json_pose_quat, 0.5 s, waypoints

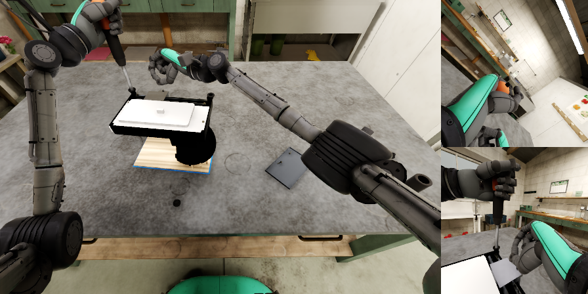R 650 192 239, 0 77 -64, 73 44 53, 0, tips 18 42 106, 19 53 107, 6 45 65, -10 43 58, -22 41 52. L 667 202 409, 46 -89 8, -88 -46 -11, 0, tips 36 -63 103, 20 -36 70, 6 -35 69, -9 -32 64, -22 -32 59. Base. Camera 136 -2 531, 64 -1 -77, -1 -100 0
{"right": {"position": [0.650, 0.192, 0.239], "rotation": [0.168, -0.361, -0.831, -0.389], "gripper": 0.000, "thumb": [0.018, 0.042, 0.106], "index": [0.019, 0.053, 0.107], "middle": [0.006, 0.045, 0.065], "ring": [-0.010, 0.043, 0.058], "little": [-0.022, 0.041, 0.052]}, "left": {"position": [0.667, 0.202, 0.409], "rotation": [0.347, 0.557, -0.385, 0.649], "gripper": 0.000, "thumb": [0.036, -0.063, 0.103], "index": [0.020, -0.036, 0.070], "middle": [0.006, -0.035, 0.069], "ring": [-0.009, -0.032, 0.064], "little": [-0.022, -0.032, 0.059]}, "base": [0.000, 0.000, 0.000]}

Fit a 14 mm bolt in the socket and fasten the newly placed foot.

{"right": {"position": [0.650, 0.193, 0.238], "thumb": [0.018, 0.045, 0.104], "index": [0.020, 0.050, 0.106], "ring": [-0.011, 0.042, 0.057], "little": [-0.021, 0.041, 0.052]}, "left": {"position": [0.668, 0.203, 0.404], "rotation": [0.347, 0.555, -0.384, 0.651], "thumb": [0.034, -0.065, 0.102], "index": [0.021, -0.045, 0.055], "middle": [0.005, -0.044, 0.060], "ring": [-0.009, -0.044, 0.054], "little": [-0.023, -0.042, 0.049]}}
